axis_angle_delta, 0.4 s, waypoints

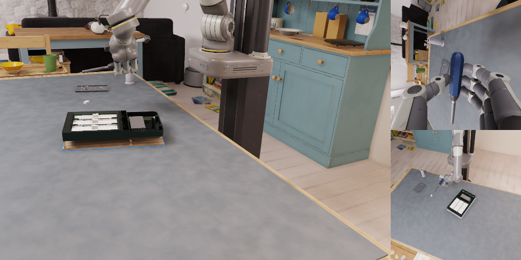R 470 -2 187, -16 -74 -65, -8 67 -74, 21, tips 0 -23 175, 30 22 177, 0 21 178, -30 20 178. Base. Camera 809 1403 490, -40 -84 -37, -91 41 5

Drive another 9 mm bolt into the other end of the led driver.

position: 1.3 2.7 1.2; rotation: -0.29 0.43 0.85 25.7; gripper: 0.6; thumb: 0.0 1.8 -0.8; index: 0.0 -0.8 -0.2; middle: 0.0 -0.9 -0.3; ring: 0.0 -1.2 -0.4
base: 0.0 0.0 0.0
